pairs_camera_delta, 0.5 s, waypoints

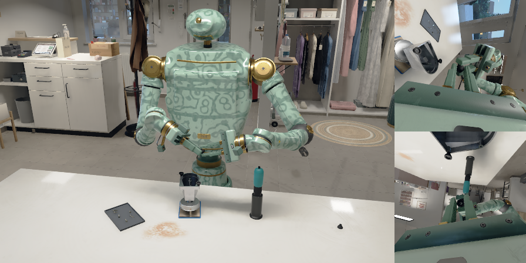R 7 72 1241, 79 57 -22, 27 0 96, 18. L 27 70 1236, -95 18 26, -18 -98 4, 18. Base. Camera 735, 0 -94 -35

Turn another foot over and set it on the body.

R: position x=-2 y=+0 z=+0 rotation rx=-0.1 ry=+0.1 rz=-0.1 grip=-1 | L: position x=+5 y=+0 z=-1 rotation rx=+0.0 ry=+0.1 rz=-0.1 grip=+10 | base forward=+0 left=+0 turn_left=+0.0
